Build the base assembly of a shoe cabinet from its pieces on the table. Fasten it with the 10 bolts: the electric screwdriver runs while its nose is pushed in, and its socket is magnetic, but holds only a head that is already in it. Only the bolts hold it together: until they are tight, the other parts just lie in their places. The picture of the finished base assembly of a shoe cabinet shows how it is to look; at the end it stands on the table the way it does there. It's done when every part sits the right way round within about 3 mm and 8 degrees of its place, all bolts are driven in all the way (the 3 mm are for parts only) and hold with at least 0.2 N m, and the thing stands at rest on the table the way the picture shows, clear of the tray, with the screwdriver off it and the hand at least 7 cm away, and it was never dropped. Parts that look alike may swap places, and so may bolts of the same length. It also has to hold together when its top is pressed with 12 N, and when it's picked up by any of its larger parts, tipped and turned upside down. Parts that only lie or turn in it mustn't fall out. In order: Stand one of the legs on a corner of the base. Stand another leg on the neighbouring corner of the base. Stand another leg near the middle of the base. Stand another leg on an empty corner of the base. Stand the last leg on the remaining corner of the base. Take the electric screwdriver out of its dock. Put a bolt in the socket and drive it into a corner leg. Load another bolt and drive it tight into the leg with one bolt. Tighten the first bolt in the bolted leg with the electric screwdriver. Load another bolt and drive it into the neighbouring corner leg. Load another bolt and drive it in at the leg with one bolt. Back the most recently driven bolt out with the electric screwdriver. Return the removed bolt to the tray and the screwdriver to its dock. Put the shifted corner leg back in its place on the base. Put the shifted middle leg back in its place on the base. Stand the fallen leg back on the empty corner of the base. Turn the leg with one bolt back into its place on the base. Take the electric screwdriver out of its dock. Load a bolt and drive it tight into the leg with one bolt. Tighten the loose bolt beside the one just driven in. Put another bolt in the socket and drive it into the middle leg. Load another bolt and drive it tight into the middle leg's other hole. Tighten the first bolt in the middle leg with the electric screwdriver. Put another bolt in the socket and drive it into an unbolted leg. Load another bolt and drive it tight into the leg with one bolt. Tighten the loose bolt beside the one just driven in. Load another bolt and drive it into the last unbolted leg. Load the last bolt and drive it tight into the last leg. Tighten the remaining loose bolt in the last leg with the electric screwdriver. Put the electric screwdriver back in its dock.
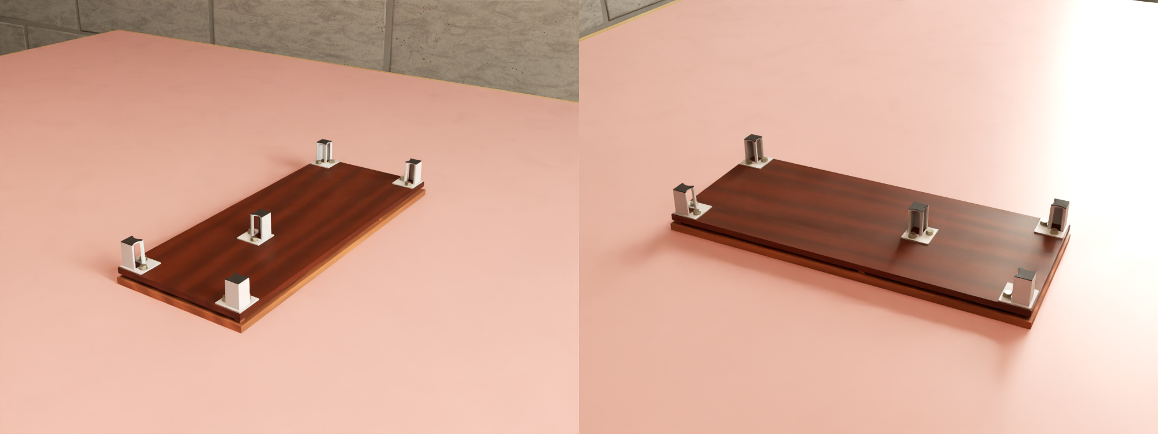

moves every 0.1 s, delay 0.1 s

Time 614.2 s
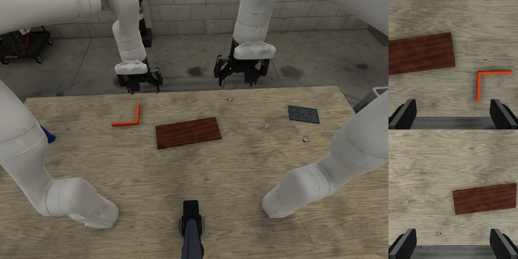C557 R531601359500600501400500494085e577521296 L452627378499600500400499493085e407527317

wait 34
R500501501500501500460 L499500500500499500460
R501505504500504500460 L494501498500495500460
R503510509500508500460 L487501496500490500460
R505517517500514500460 L477502492500483500500
R506524524500520500500 L468502489500475500460
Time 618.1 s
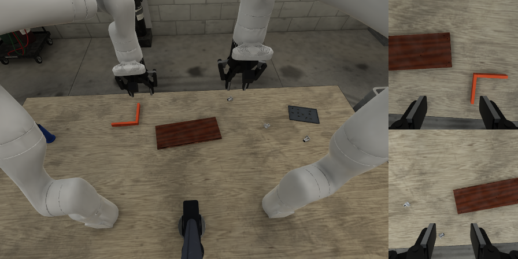C557 R531605363501600501400500506027e576522298 L446628376499600500402499479044e406526313

R509531531500526500500 L458503485500468500500
R511535536500529500500 L451504483500463500500
R512537537500531500500 L448504481500461500500
R510539536501532500500 L448504482500461499500
R510538537501532500500 L448504481500461500500
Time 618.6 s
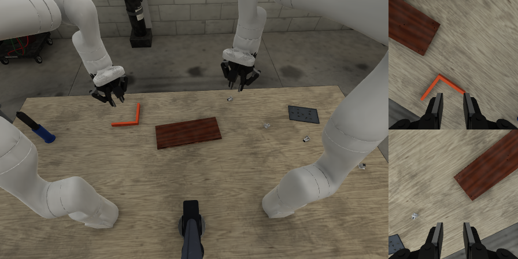C557 R537624381501600500417501556026e572524314 L421630368499600499437499423026e406522296

R510537538501531501500 L447505481500461500500
R510536539501531501500 L448505481500461500500
R510537538501531500500 L449506481500461500500
R511539537501531500500 L450505481500461500500
R511539537501531500500 L450504480500461500500
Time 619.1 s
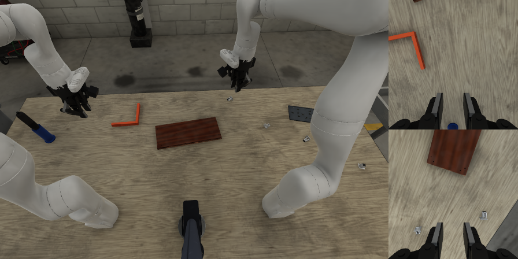C557 R542644401501600499462501592026e567531335 L394633358500600499505499400026e408521287

R511538538501532500500 L449504480499461501500
R510537538501532500500 L448504481499461501500
R510537539501531500500 L448504483500461500500
R509536538501530500500 L449504484500461500500
R509533533501528500500e487526530 L450505483500461501500
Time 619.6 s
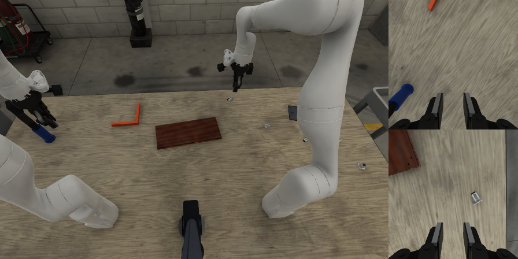C557 R548662420501600498514501599026e563542351 L369635349501600499565499424026e406522288

R507526527501523500500 L451506482500462501500
R505519519501517500500 L455505483500466501500
R503513513501511500500 L462504486500471500500
R501506506501505500500 L472502491500479500500
R500501502 L482501495500487501500
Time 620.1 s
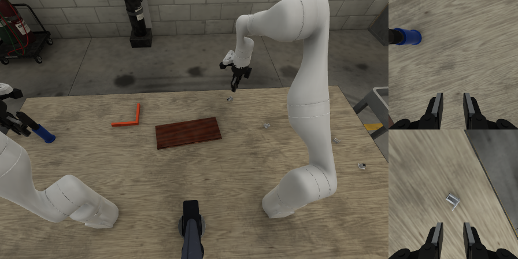C557 R551674431500600499546501589026e558553364 L345637341502600500597498477026e399523294

L491501497499494501500
hold
L500500500500500500500
hold
hold
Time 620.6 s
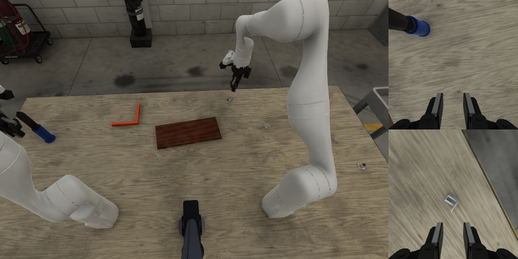C557 R551674431500600499546501589026e558553364 L342637340502600499599498485026e397523296

hold
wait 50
R500501500501499499500
R499504500502495497500
R497506499503490494500
R496509499504483489500
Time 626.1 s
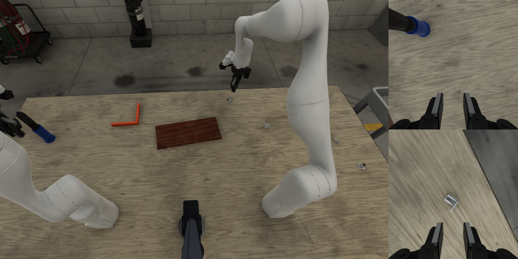C557 R551674431502600500543499590026e557553363 L342637340501600499599498485026e397523296

R494512498505477485500
R491515497504471480500
R490516497503468477500
R489517497502468475500
R492515498501471474500
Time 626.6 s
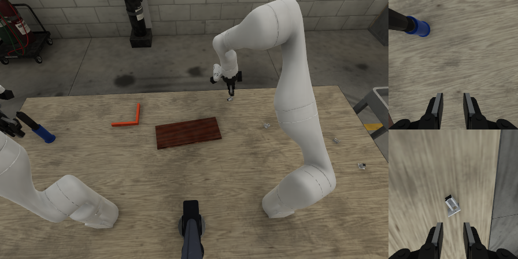C557 R547682430531594515492487599026e535557358 L342637340501600499599498485026e397523296

R491514498498474476500
R493511499498480480500
R496508500498486485500
R497506499499491490500
Re488508496
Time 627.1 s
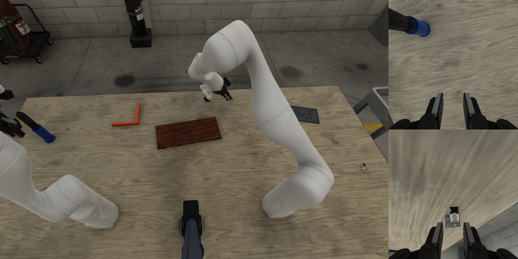C557 R543688429553580528453500588026e517567354 L342637340501600499599498485026e397523296

hold
hold
hold
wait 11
R500501500
R501503500
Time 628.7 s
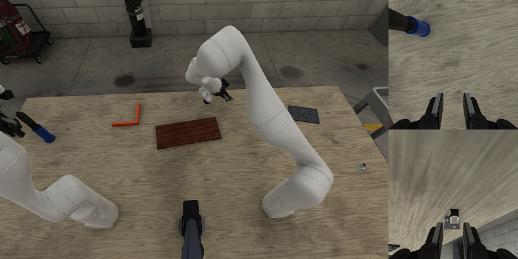C557 R543688429555578529452501588026e516568353 L342637340501600499599498485026e397523296

R502507501
R503509502
R503509502
R503508502
R502506501
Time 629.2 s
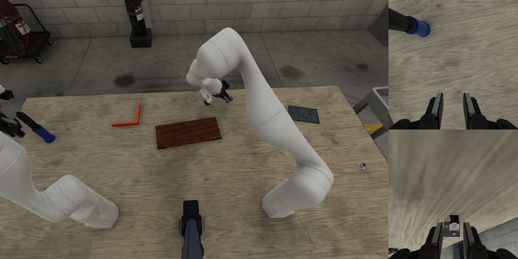C557 R544692429555578529452501588026e515570355 L342637340501600499599498485026e397523296

R502504501
hold
hold
R500500500500500500474
hold
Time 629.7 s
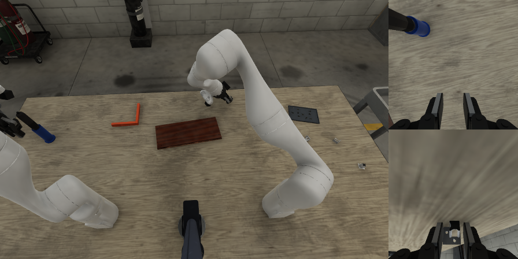C557 R545694430555578529452501588026e515571355 L342637340501600499599498485026e397523296

hold
hold
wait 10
R500499500
R500497500
R500493501500500501500
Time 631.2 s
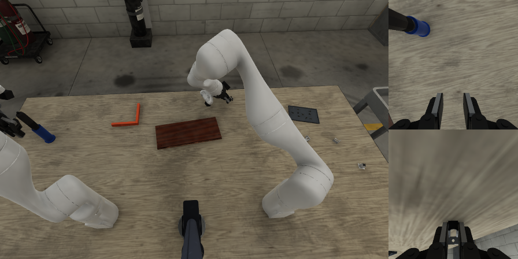C557 R545693430555578529452501588012e515571355 L342637340501600499599498485026e397523296

R500488501500501502500
R501487501500502507500
R502488500501503513500
R504492500501505521500
R502496500501506528500
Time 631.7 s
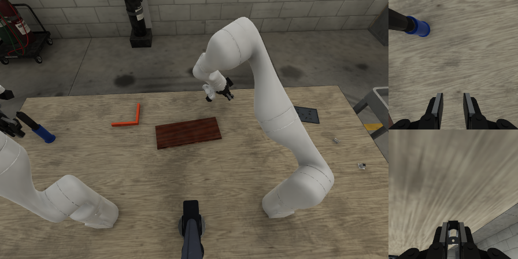C557 R545688430545585529455494589012e522564355 L342637340502600499599498485026e397523296

R503498502501507530500
R502498502500507529500
R502498501499507527500
R502499501498506526500
R502499501498506525500
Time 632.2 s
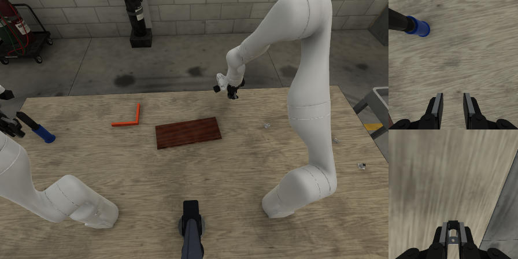C557 R546687430499597526477474594012e564549362 L342637340502600499599498485026e397523296

R502499501497506524500
R502499501496505524500
R502500501496505525500
R502499502495506526500
R502500501493506528500
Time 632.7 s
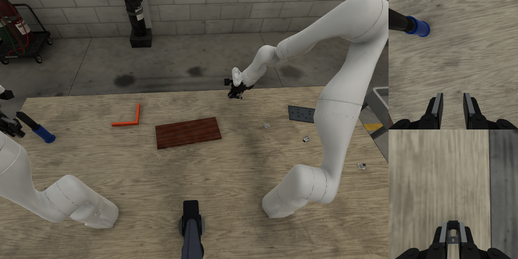C557 R547686431461590522499475597012e606558365 L342637340502600499599498485026e397523296

R503500501492507532500e593560499
R505501501491507534500
R504503501491505532500
R503506501492504527500
R502509501494502518500
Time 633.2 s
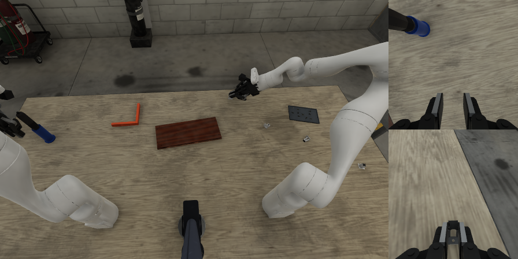C557 R550687431423561517518495598012e645591364 L342637340502600499599498485026e397523296

R501511501497501510500
R499509500
R499508498499500501500
hold
hold
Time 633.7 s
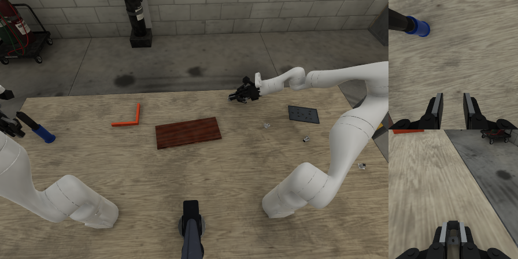C557 R550691431418555516519499598012e649601364 L342637340502600499599498485026e397523296

hold
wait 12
R500501500
R500502500
R500503500
R501504500
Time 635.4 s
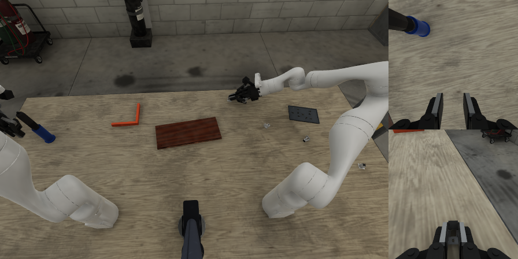C557 R550691431418555516519500598012e649602364 L342637340501600499599498485026e397523296

R501504500
R500504500
R500500500500500500500
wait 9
R500500500500500500522
R500500501
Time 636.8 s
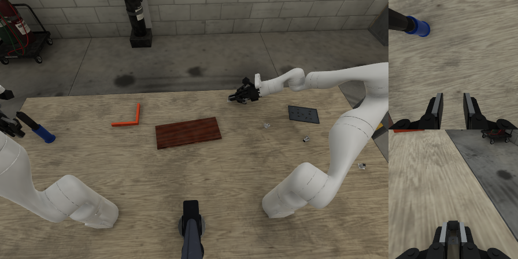C557 R550692431418554516518499598012e649603364 L342637340501600499599498485026e397523296

hold
R500500500
hold
R500500500502499497500
R500500500506496493500
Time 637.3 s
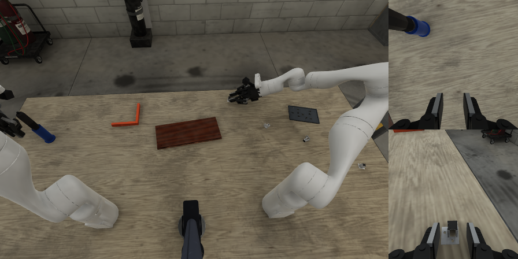C557 R550692431418554516518499598034e649603364 L342637340501600499599498485026e397523296

R498499500511490487500
R498500500516484481500
R497498500520477475500
R498499501521471470500
R498499501519467469500
